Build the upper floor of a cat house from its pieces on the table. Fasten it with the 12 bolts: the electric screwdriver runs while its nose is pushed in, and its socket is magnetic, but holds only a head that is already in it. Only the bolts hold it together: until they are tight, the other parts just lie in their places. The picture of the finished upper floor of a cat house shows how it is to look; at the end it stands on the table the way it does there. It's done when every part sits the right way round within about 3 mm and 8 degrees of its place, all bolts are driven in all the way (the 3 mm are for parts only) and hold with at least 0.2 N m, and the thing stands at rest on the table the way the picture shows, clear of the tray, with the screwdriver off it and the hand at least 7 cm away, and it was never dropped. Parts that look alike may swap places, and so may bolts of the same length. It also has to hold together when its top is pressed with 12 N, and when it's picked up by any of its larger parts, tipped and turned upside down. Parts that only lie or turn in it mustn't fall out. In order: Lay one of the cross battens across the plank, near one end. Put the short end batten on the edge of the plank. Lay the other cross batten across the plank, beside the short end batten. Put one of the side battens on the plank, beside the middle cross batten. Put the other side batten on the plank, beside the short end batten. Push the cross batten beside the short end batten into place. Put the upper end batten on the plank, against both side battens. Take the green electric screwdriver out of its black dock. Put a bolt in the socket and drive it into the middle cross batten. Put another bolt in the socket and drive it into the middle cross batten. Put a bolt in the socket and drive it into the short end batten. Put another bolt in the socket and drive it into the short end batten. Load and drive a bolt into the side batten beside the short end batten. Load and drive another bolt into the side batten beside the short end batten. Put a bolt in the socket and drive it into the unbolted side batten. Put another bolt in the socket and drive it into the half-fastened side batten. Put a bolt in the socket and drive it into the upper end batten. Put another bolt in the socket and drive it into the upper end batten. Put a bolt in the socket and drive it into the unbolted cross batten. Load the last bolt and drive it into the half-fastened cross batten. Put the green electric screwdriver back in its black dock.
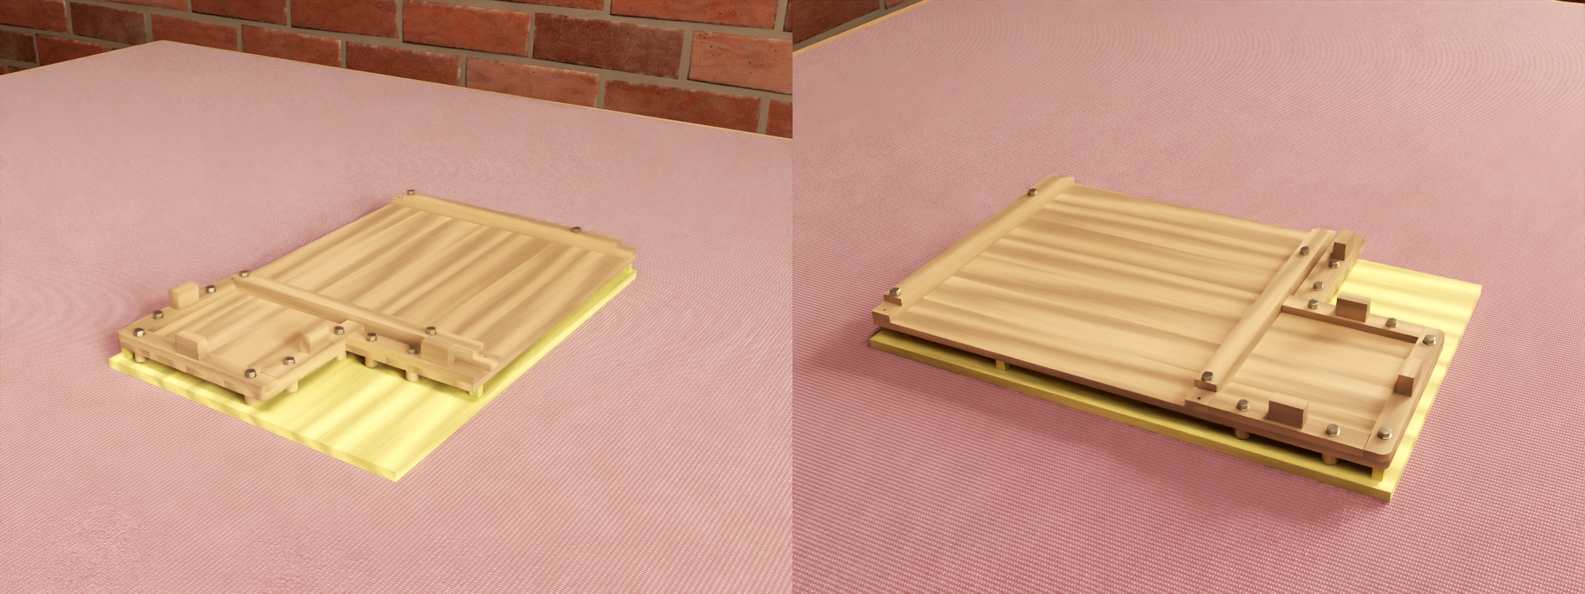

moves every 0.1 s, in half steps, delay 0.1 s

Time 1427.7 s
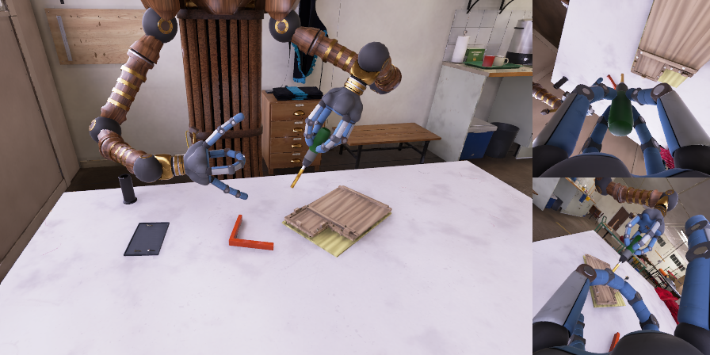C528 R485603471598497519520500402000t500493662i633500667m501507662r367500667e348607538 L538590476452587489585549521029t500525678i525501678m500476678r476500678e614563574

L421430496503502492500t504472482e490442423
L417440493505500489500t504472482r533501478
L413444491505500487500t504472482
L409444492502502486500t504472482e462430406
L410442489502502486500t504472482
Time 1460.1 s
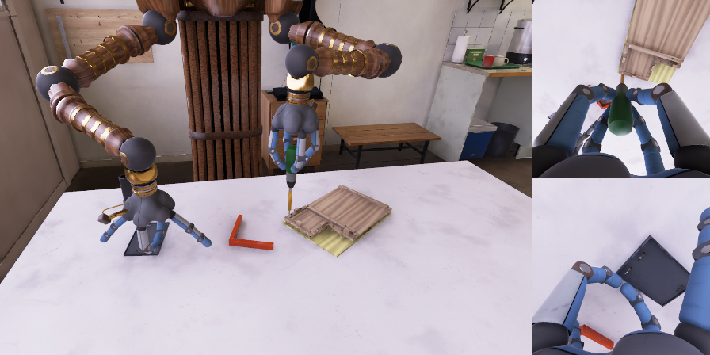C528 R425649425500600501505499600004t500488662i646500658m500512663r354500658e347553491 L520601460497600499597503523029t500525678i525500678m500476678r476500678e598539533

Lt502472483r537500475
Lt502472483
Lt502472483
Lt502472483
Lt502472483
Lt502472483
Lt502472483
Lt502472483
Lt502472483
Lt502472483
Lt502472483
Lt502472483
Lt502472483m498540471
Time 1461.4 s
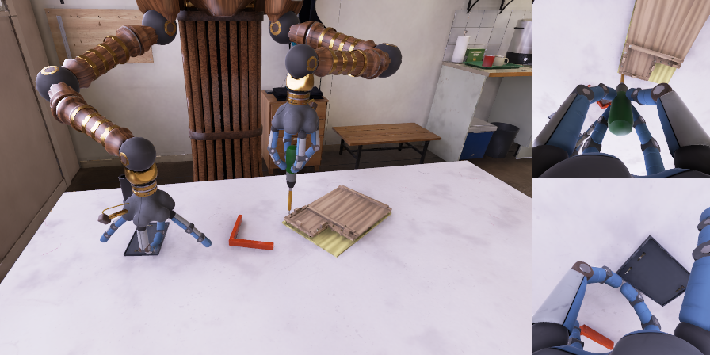C528 R425649425500600501505499600004t500488662i646500658m500512663r354500658e347553491 L520601460497600499597503523029t500525678i525500678m500476678r476500678e598539533

Lt502472483
Lt502472483i460498473
Lt502472483m499540471
Lt502472483
Lt502472483
Lt502472483
Lt502472483
Lt502472483
Lt502472483
Lt502472483r537499475
Lt502472483
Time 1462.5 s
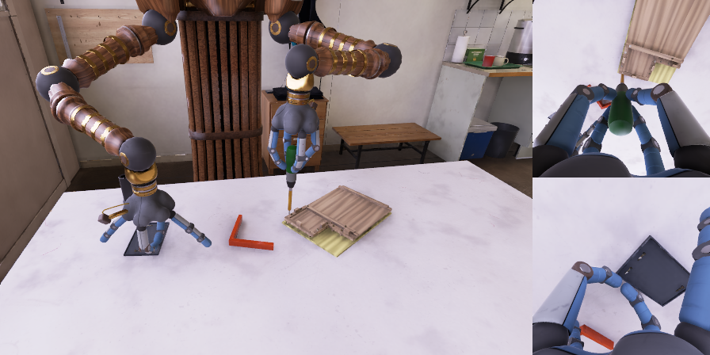C528 R425649425500600501505499600004t500488662i646500658m500512663r354500658e347553491 L520601460497600499597503523029t500525678i524500678m500476678r476500678e598539533

Lt502472483
Lt502472483
Lt502472483
Lt502472483
Lt502472483
Lt502472483
Lt502472483
Lt502472483
Lt502472483
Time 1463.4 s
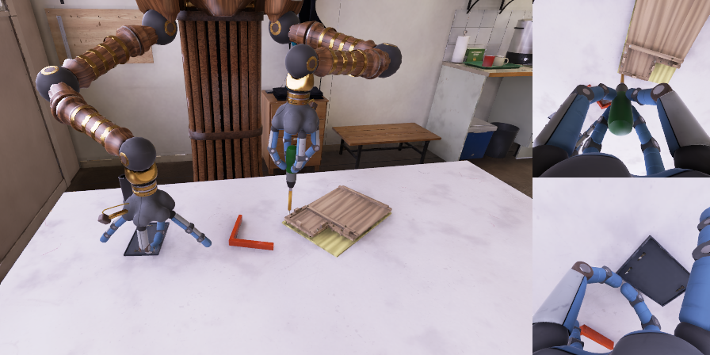C528 R425649425500600501505499600004t500488662i646500658m500512663r354500658e347553491 L520601460497600499597503523029t500525678i524500678m500476678r476500678e598539533

Lt502472483
Lt502472483
Lt502472483
Lt502472483
Lt502472483
Lt502472483
Lt502472483
Lt502472483
Lt502472483
Lt502472483
Lt502472483i460499473
Lt502472483
Lt502472483
Lt502472483
Lt502472483
Lt502472483
Lt502472483
Lt502472483
Lt502472483
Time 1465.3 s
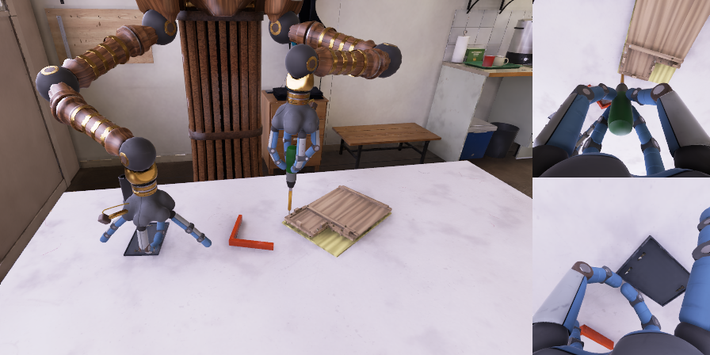C528 R425649425500600501505499600004t500488662i646500658m500512663r354500658e347553491 L520601460497600499597503523029t500525678i525500678m500476678r476500678e598539533

Lt502472483
Lt502472483
Lt502472483
Lt502472483
Lt502472483
Lt502472483
Lt502472483
Lt502472483
Lt502472483
Lt502472483
Lt502472483
Lt502472483
Lt502472483
Lt502472483
Lt502472483
Lt502472483
Lt502472483i460498473
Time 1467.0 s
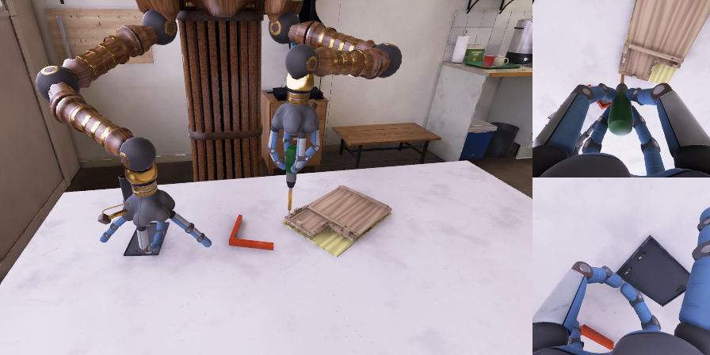C528 R425649425500600501505499600004t500488662i646500658m500512663r354500658e347553491 L520601460497600499597503523029t500525678i525500678m500476678r476500678e598539533

Lt502472483
Lt502472483
Lt502472483
Lt502472483
Lt502472483
L500498502t502472483
L498502502t502472483
L498506502t502472483
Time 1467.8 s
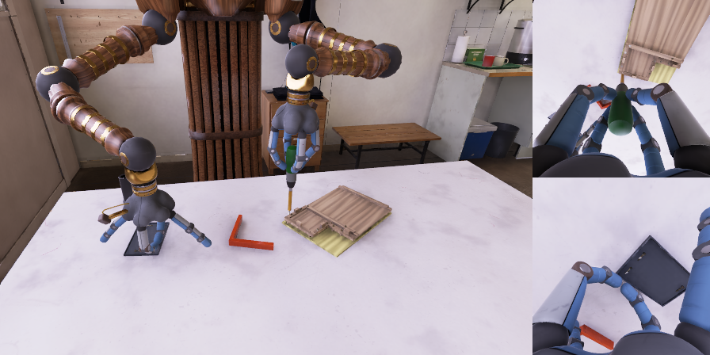C528 R425649425500600501505499600004t500488662i646500658m500512663r354500658e347553491 L520601460497600499597503523029t500525678i525500678m500476678r476500678e598539533

L498508502t502472483
L500508502t502472483
L500510502t502472483
L498508502t502472483
L498506502t502472483
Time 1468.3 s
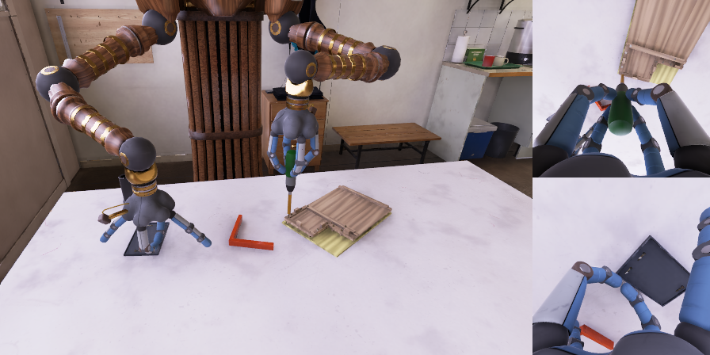C528 R425649425500600501505499600004t500488662i646500658m500512663r354500658e347553491 L519605460497600499597503523029t500525678i525500678m500476678r476500678e597541533

L500502502t502472483
Lt502472483
Lt502472483
Lt502472483
Lt502472483
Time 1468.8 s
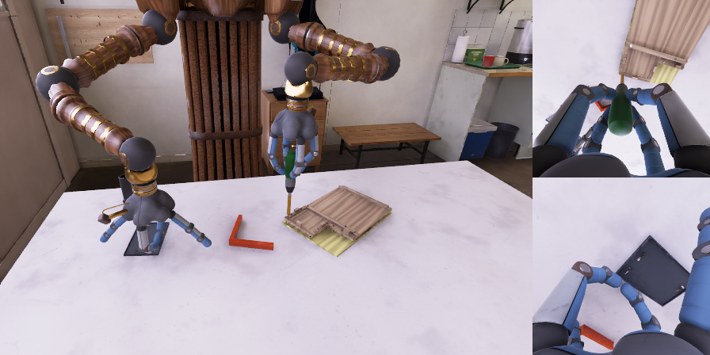C528 R425649425500600501505499600004t500488662i646500658m500512663r354500658e347553491 L519605460497600499597503523029t500525678i525500678m500476678r476500678e597541533

Lt502472483
Lt502472483
Lt502472483
Lt502472483
Lt502472483
Lt502472483
Lt502472483
Lt502472483
Lt502472483
Lt502472483
Lt502472483
Lt502472483
Lt502472483
Lt501472483i461498473
Lt501472483
Lt501472483
Lt501472483
Lt501472483
Lt501472483
Lt501472483
Lt501472483
Lt501472483
Lt501472483
Lt501472483
Lt501472483
Lt501472483
Lt501472483
Lt501472483
Lt501472483
Lt501472483
Lt501472483
Lt501472483
Lt501472483
Lt501472483
Lt501472483
Lt501472483
Lt501472483
Lt501472483
Lt501472483
Lt501472483
Lt501472483
Lt501472483
Lt501472483
Lt501472483
Lt501472483
Lt501472483
Lt501472483
Lt501472483
Lt501472483
Lt501472483
Lt501472483
Lt501472483
Lt501472483
Lt501472483
Lt501472483
Lt501472483
Lt501472483
Lt501472483
Lt501472483
Lt501472483
Lt501472483
Lt501472483
Lt501472483
Lt501472483
Lt501472483
Lt501472483
Lt501472483
Lt501472483
Lt501472483
Lt501472483
Lt501472483
Lt501472483
Lt501472483
Lt501472483
Lt501472483
Lt501472483
Lt501472483
Lt501472483
Lt501472483
Lt501472483
Lt501472483
Lt501472483
Lt501472483
Lt501472483
Lt501472483
Lt501472483
Lt501472483
Lt501472483
Lt501472483r537500475
Lt501472483
Lt501472483
Lt501472483
Lt501472483
Lt501472483
Lt501472483
Lt501472483
Lt501472483
L500502502t501472483
L500504502t501472483i460498473
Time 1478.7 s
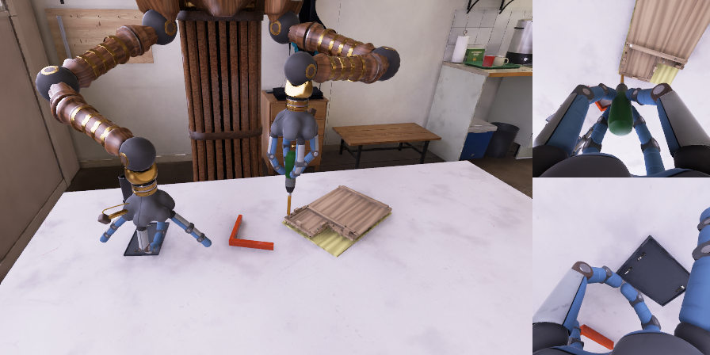C528 R425649425500600501505499600004t500488662i646500658m500512663r354500658e347553491 L519605460497600499597503523029t500525678i525500678m500476678r476500678e597541533

L500506502t501472483
Lt501472483
L500504502t501472483
L500506502t501472483
Lt501472483r537499475
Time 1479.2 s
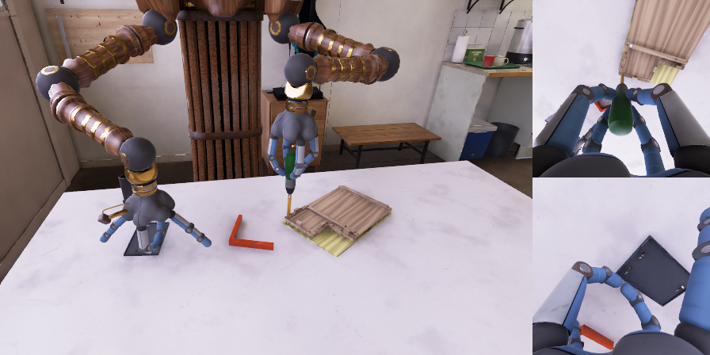C528 R425649425500600501505499600004t500488662i646500658m500512663r354500658e347553491 L519606460497600499597503524029t500525678i524500678m500476678r476500678e597542533

L500498504t501472483
L500500504t501472483
L500502504t501472483
L500504502t501472483
L500508502t501472483
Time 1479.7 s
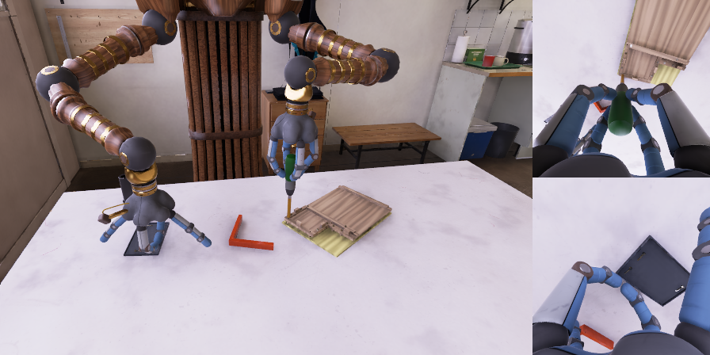C528 R425649425500600501505499600004t500488662i646500658m500512663r354500658e347553491 L519608460497600499597503523029t500525678i524500678m500476678r476500678e597543533

Lt501472483
Lt501472483i460499473
Lt501472482
Lt501472482
Le471600509
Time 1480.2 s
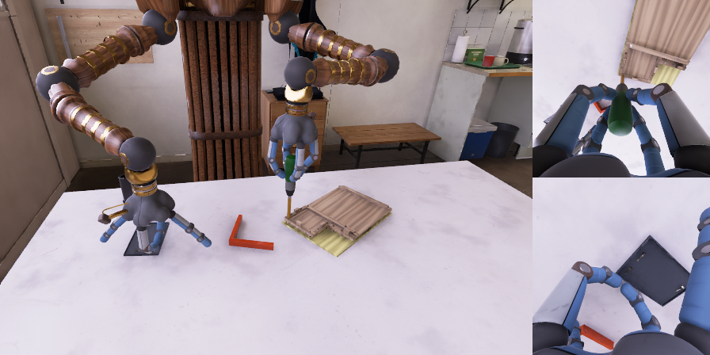C528 R425649425500600501505499600004t500488662i646500658m500512663r354500658e347553491 L519608460497600499597503523029t500525678i524500678m500476678r476500678e597543533

L500506502
R496500502500498500500 L500510504500500500500
R488502505500494500500 Lt501473483
R483508506500490500500 Lt501473483
R480512504500488500500 Lt501473483
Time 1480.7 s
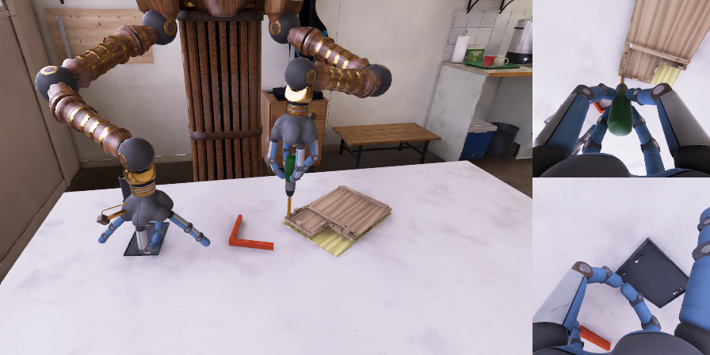C528 R424650425500600501503499600004t500488662i646500658m500512663r354500658e346553491 L519608460497600499597504523029t500525678i524500678m500476678r476500678e594556535

R486514503500492500500 L500506502t501473483
R494512503498496500500 L500508502t501473483
R498508502 Lt501473483
R500506504 Lt501473483
R500504504 L500506502t501473483
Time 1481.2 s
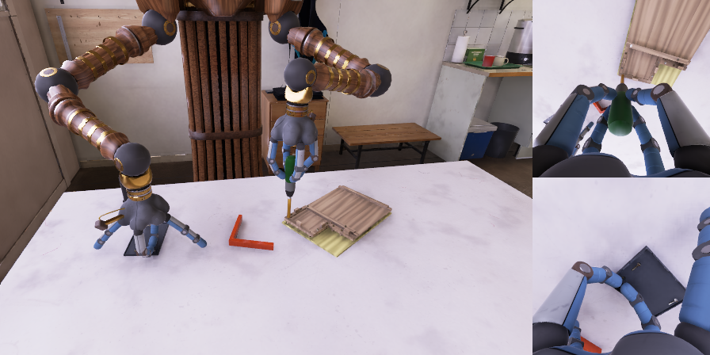C528 R420653426500600500496500600004t500488662i646500658m500512663r354500658e345555493 L519609460497600499597503523029t500525678i524500678m500476678r476500678e594556535

R500504504 L500508502t501473483
R501502506 Lt501473483
R501500508t500499501 Lt501473483
R501500508 Lt501473483
R501500508 Lt501473483
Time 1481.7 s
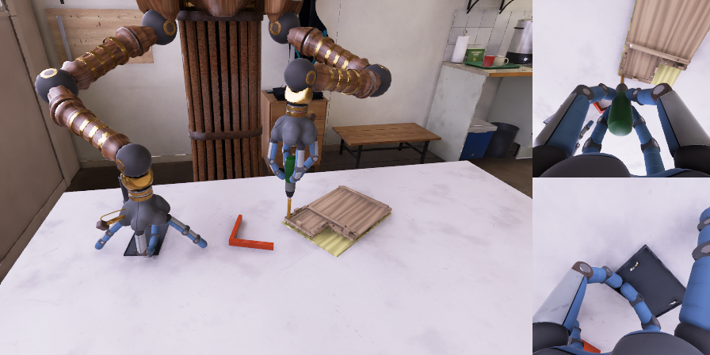C528 R420654427500600500496500600004t500488662i646500658m500512663r354500658e344556493 L519609460497600499597503523029t500525678i524500678m500476678r476500678e594556535

R501500508 Lt501473483
R501502510t500499501 L500508502t501473483
R501500510 Lt501473483
R501500508 Lt501473483
R502500504 Lt501473483
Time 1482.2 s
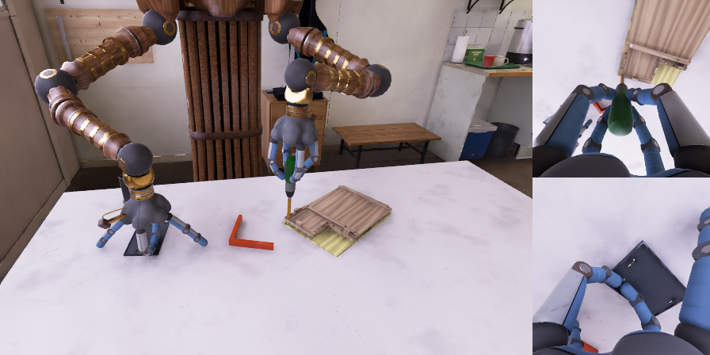C528 R420655429500600500496500600005t500488663i646500658m500512663r354500658e343556494 L519609460497600499597503523029t500525678i524500678m500476678r476500678e594556535

R506498499 Lt501473483r537500475
R508498499 Lt501473483
R506498501 Lt501473483
R504498502
R504498502
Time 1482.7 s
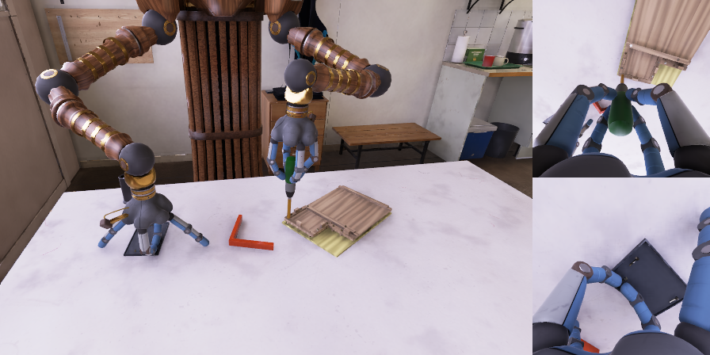C528 R422655429500600500496500600005t500488663i646500658m500512663r354500658e344556494 L519609460497600499597503523029t500525678i524500678m500476678r476500678e594556535

R504498502 L500508504
hold
hold
hold
hold
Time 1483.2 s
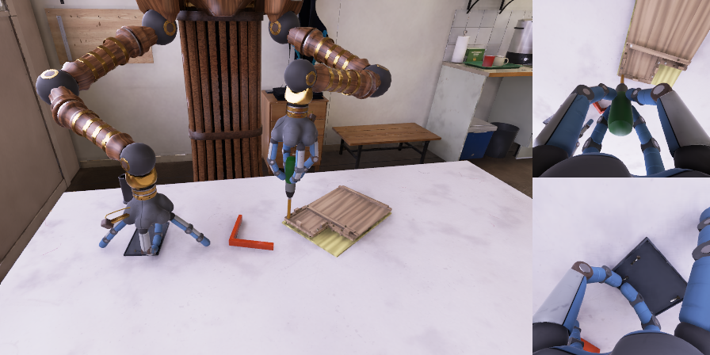C528 R422655429500600500496500600005t500487663i646500658m500512663r354500658e345556493 L520610460497600499597504523029t500525678i524500678m500476678r476500678e594556535

Li460498472
R500500502t500501500
R500504502m500499500
Rt500505500m500495500
Rt500505500
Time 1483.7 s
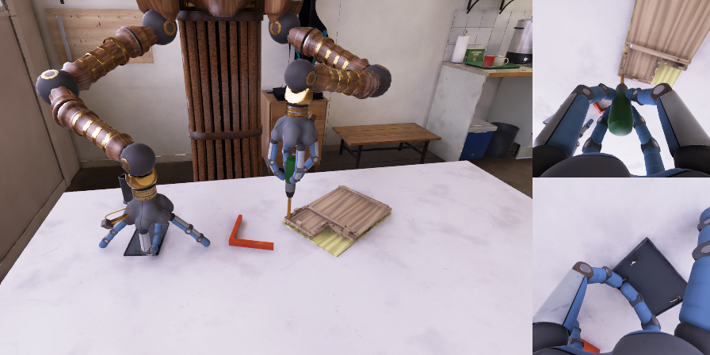C528 R422655429500600500496500600003t500489662i646500658m500511663r354500658e345557494 L520610460497600499597504523029t500525678i524500678m500476678r476500678e594556535

Rm500496500 L498508502
Rt500502499i499500501m500497498r501500501
Rt500504497i494500505m500494496r506500505
Rt500505496i492500506m500491494r508500506
Ri492500506r508500506 L500508502
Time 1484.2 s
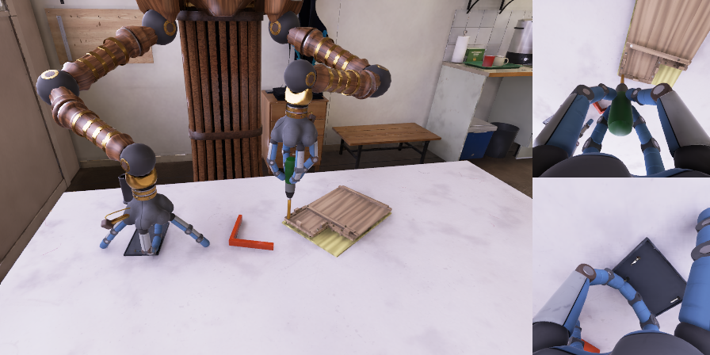C528 R422655429500600500496500600000t500493662i642500660m500508662r358500661e345557494 L519610460497600499597503523029t500525678i524500678m500476678r476500678e594556535

Ri492500506r508500506
Ri492500505r508500505
Ri492500505r508500505
Ri492500505r508500505
Ri492500505r508500505
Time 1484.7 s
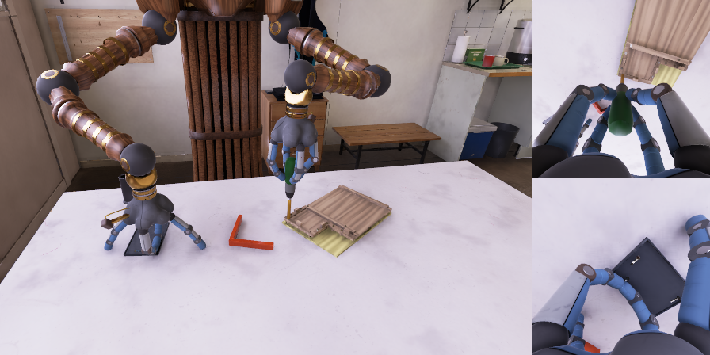C528 R422655429500600500496500600000t500493663i633500667m500507663r367500667e345557494 L519610460497600499597503523029t500525678i524500678m500476678r476500678e593556535

Ri492500505r508500505
Ri492500505r508500505
Rt500504497i492500505m500494495r508500505 L500508502
R500502502t500503498m500496497r508500505
R500498502
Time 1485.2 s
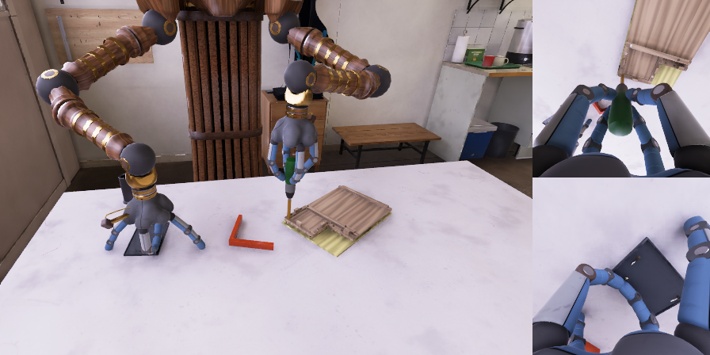C528 R422655429500600500496500600000t500493663i631500668m500507663r369500669e345557493 L519610460497600499597503523029t500525678i524500678m500476678r476500678e593556535

R500492502t500502498e505492493 Lr537499475
R502484502m500497497 Li461500473
R502476502i498500502r502500501 Li465506475m508540471r539493474
R500472502t500502499i502500499m500498498r498500499 L498506504i468514477m517540472r539485475
R500478502i503500498r496500498 Li469517477m520539472r540483474
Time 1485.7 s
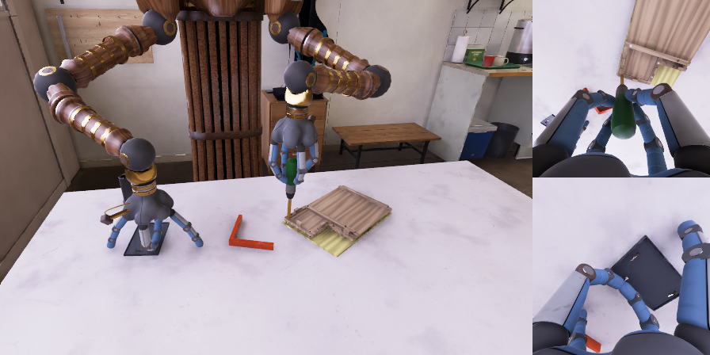C528 R423651429500600500496500600000t500493662i626500672m500507662r376500673e344554493 L520610460497600498597503524028t500524677i519491676m487477677r474509678e594557535

R500486502t500501499i504500498r495500497 L498508504t499474484i466515476r539484474
R500494502502500500500i504500498 Lt499473483i463513474r539486473
Ri503500498r497500498 Lt499473483i458508472m504540471r534490476
Rr497500498 Li456505471m498540471r531494478
R502498502i502500499 Li455502471m494540472r529497480
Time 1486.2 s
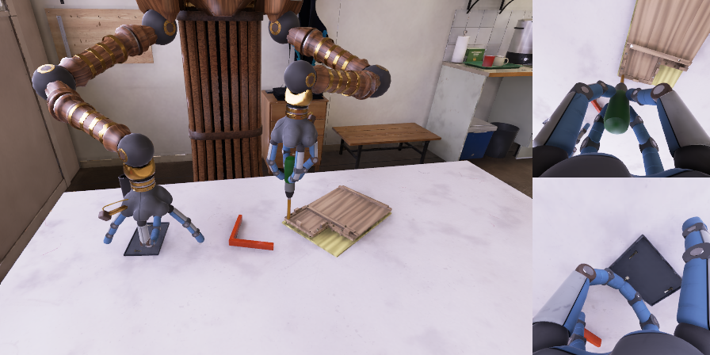C528 R422648429500600501496499600000t500493662i630500669m500507662r370500669e343553493 L519610460497600499597503523029t500524677i529503679m508476677r481497676e593557535

Li455501471
Ri501500499 Lm493540472r529498480
Rr499500499 Li455501471
hold
hold
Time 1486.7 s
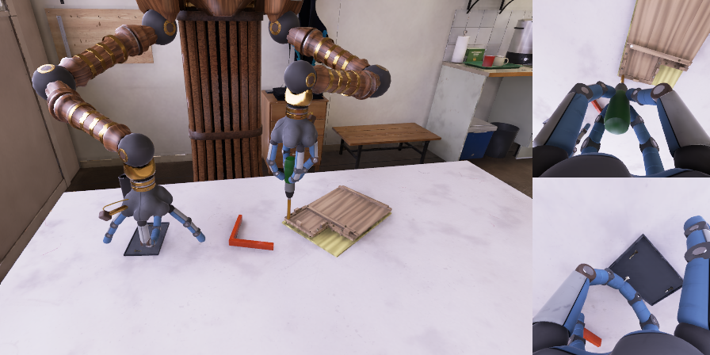C528 R423648429500600501496499600000t500493662i632500668m500507662r368500668e344553493 L519610460497600499597503523029t500525677i529501679m505476678r480499676e593557535

Rr499500500 Li455502470
Ri501500500 Lm495540471
Lt501473483
Lt501473483
Lt501473483
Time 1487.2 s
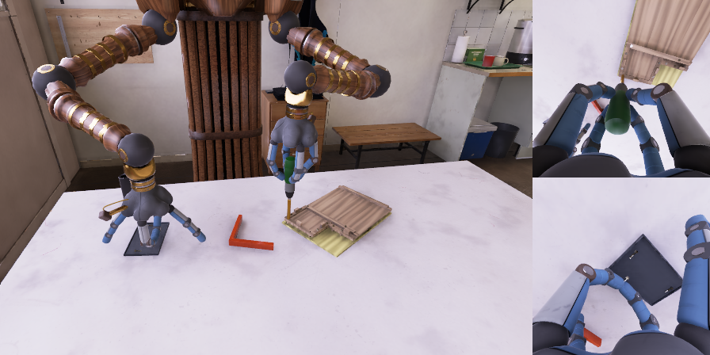C528 R423648429500600501496499600000t500493662i634500667m500507662r367500668e344553493 L519610460497600499597503523029t500525677i528500679m504476678r480499677e593557535

Lt501473483
Lt501473483
Lt501473483
Lt501473483
Lt501473484
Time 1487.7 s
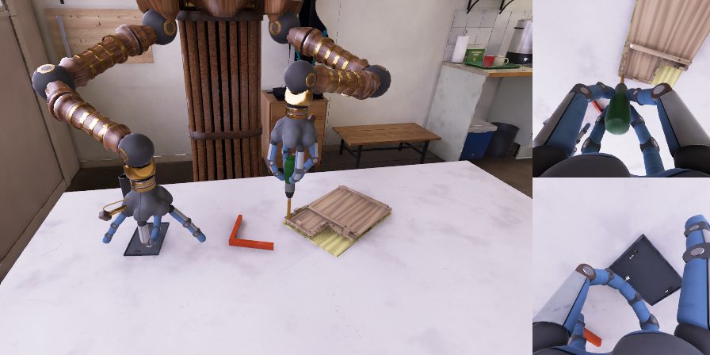C528 R423648429500600501496499600000t500493662i633500668m500507662r367500668e344553493 L519610460497600499597504523029t500525677i528500679m503476678r479500677e593557535

Lt502473484m496540471
Lt502473484
Lt502473483
Lt502473483i455503470
Lt502473483r530495480
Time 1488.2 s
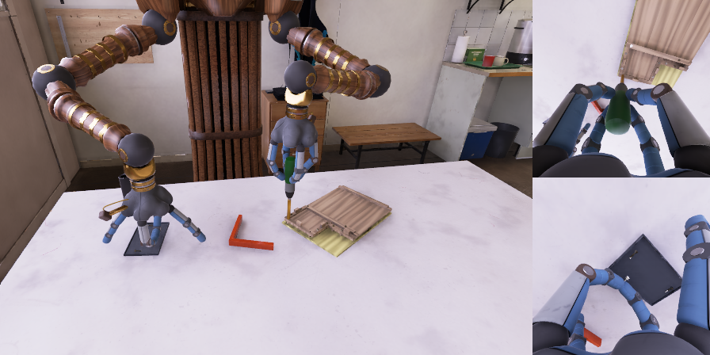C528 R423648429500600501496499600000t500493662i633500668m500507662r367500668e344553493 L519610460497600499597503523029t500525678i528500679m503476678r479500677e593557535

Lt502473483
Lt502473483
Lt502473483
Lt502473483i455504469
Lt502473483
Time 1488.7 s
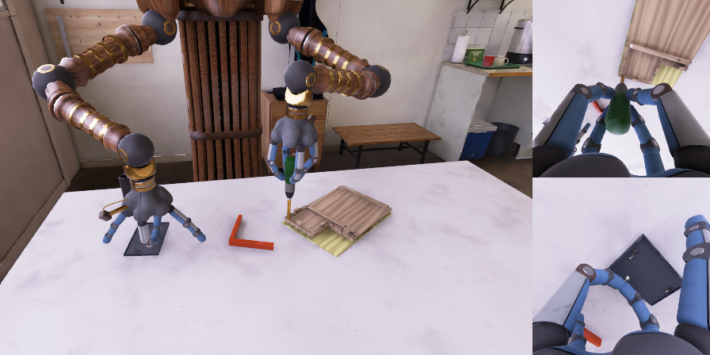C528 R423648429500600501496499600000t500493662i633500668m500507662r367500668e344553493 L519610460497600499597503523029t500525678i528499679m502476678r479500677e593557535

Lt502473483
Lt502473483
Lt502473483
Lt502473483
Lt503473483m496540471
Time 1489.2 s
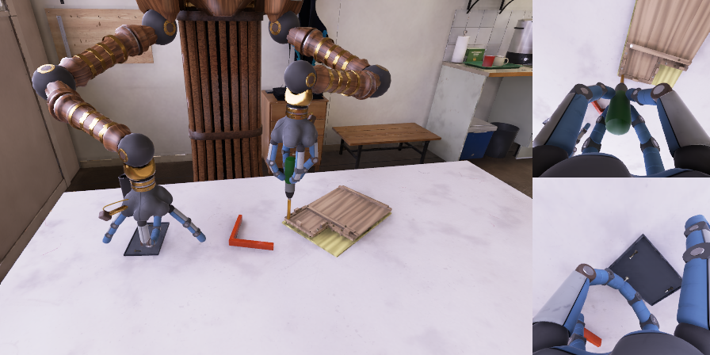C528 R423648429500600501496499600000t500493662i633500668m500507662r367500668e344553493 L519610460497600499597503523029t500525678i528499679m502476678r479500677e593557535

Lt503473483r529494481
Lt503473483
Lt503473483i455505469
Lt503473483
Lt503473483
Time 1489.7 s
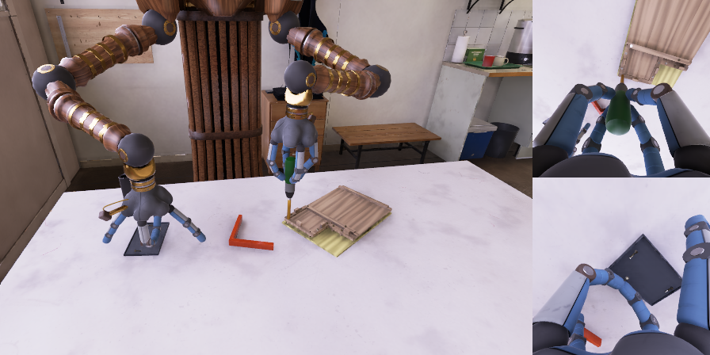C528 R423648429500600501496499600000t500493662i633500668m500507662r367500668e344553493 L519610460497600499597503523029t500525678i527499679m502476678r479500677e593557535

Lt503473483r529493481
Lt503473483
Lt503473484
Lt503473484r529493482
Lt503473484
Lt503473484
Lt503473483
Lt503473483i455506468
Lt503473483r528493482
Lt503473483
Lt503473483r528492482
Lt503473483
Lt503473483
Lt503473483
Lt503473483
Lt503473483
Lt503473483i455507468r528492483
Lt504473483
Lt504473483r527492483
Lt504473483
Lt504473483
R507490505 Lt504473483r527491483
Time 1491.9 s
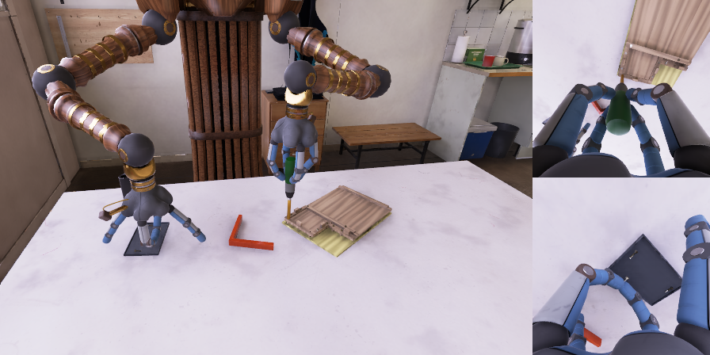C528 R423648429500600501496499600000t500493662i633500668m500507662r367500668e344553493 L519610460497600499597503523029t500525678i527499678m501476678r478500677e593557535

R513480511 L500506504t504473483
R526462519 L502502504500500502500t504473483
R539446526500502500500m499498499 L509500505499500506500t504473483
R550436533504510498500e512476485 L519502506497500512500t504473483
R552436539509520493500 L529502507496500519500t504473483
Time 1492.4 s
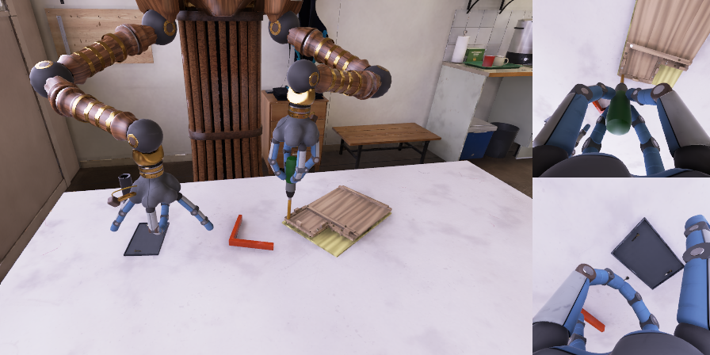C528 R429639434501600501498499600000t500493662i633500668m500507662r367500668e344550492 L520610460494600498597507523029t500525678i527500678m502476678r478500677e594557536

R548448535514532484500m500498499 L537504508494500523500t504473483
R539464528520546480500t500501500 L539508510495500527500t504473483r526491484
R535476526524554477500e494536517 L541512512495500531500t504473483
R533482529526558475500 L543512511493500531500t504473483m496540471
R535484528527560475500m500498498 L543514509493500529500t504473483e513544565
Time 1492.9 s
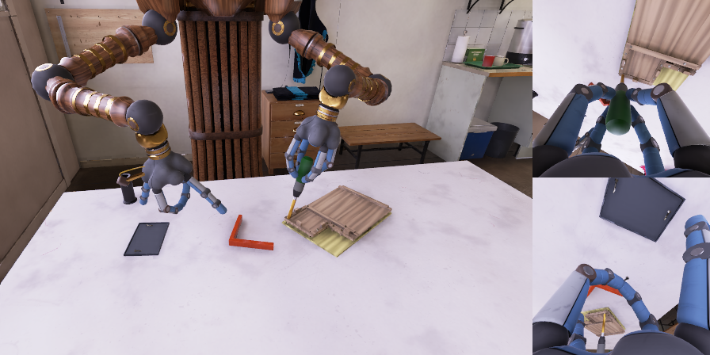C528 R442627442520597513536481591000t500493662i633500668m500507662r367500668e343552493 L530611462470595493592531522030t500525678i527500678m502476678r478500677e602567552

R535484526531558475500 L539514510495500527500t504473483
R533484525536556476500e495548527 L529508507496500521500t504473483r526492484
R531484525538554480500 L517500504498500514500t504473483
R531482525540552480500 L509484505499500508500t504473483
R531482527544550479500 L501468506t504473483i455507467
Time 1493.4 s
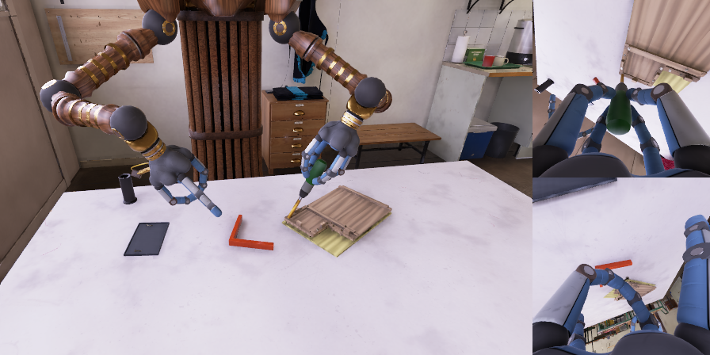C528 R453622450550584523569446548000t500493662i633500668m500507662r367500668e339566501 L538612463452587490584549521030t500525678i527500678m502476678r478500677e604577566

R531482527548550481500e501550532 L490448503t504473483
R533482529550550481500 L480434502t504473483
R533484529552544482500 L470428505t504473483i455506467e507464471
R533486525556540482500 L463424510t504473483
R531486523556538482500e514550535 L455418511502500498500t504473483
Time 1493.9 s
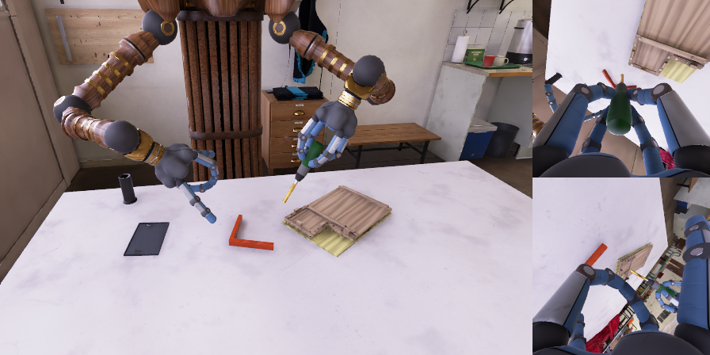C528 R462617456572563528568427489000t500493662i633500668m500507662r367500668e339580512 L534599464451587490584550521030t500525678i527500678m502476678r478500677e606571563

R531486527556534482500m501497498 L443416512502502496500t504473483
R533486527558532482500 L433420513503502494500t504473483
R535488528561530483500e520552540 L431428511505502489500t504473483e487434431
R537486528561524483500 L429434512507502487500t504473483r526493484
R537484528562520481500e528546537 L431438513504502485500t504473483
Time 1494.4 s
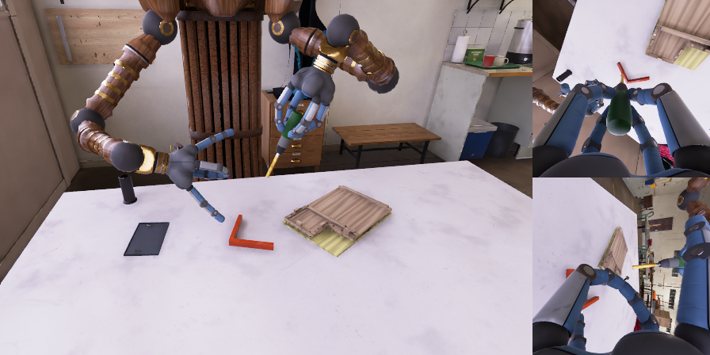C528 R473612464591530528541447426000t500493663i633500668m500507662r367500668e342595523 L516576467459591493588542521030t500525678i527501678m502476678r478499678e605556549

R535484528562518481500 L429440514502502484500t504473483
R533484529561516483500 L429440514502500484500t504473483
R529482525553514484500e522540540 L433442511502500486500t504473483e457430434
R522480520543512487500 L441448510501500488500t504473483i455505467e464420447
R516482514525508493500 L456462507501500492500t504473483m495540471e476428466
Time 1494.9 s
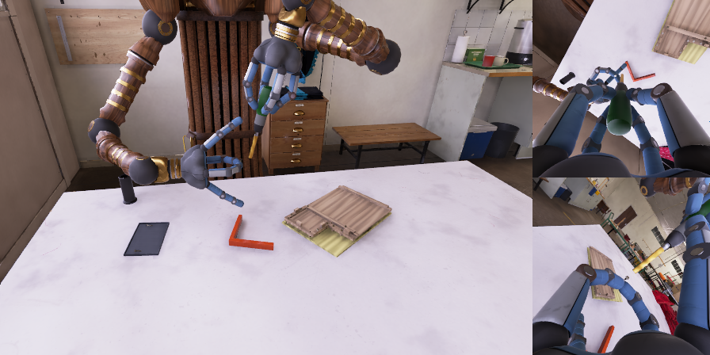C528 R483606470598501522522492403000t500493663i633500668m500507662r367500668e349607535 L497560470473596496594527522030t500525678i527501678m502476678r478499678e595536530

R509484509510502497500 L472476505499500494500t504473483e486448481
R505488506504500498500 L488488503500500498500t504473483r526494484
R504492504 Lt504473483
Lt504473483
Lt504473483
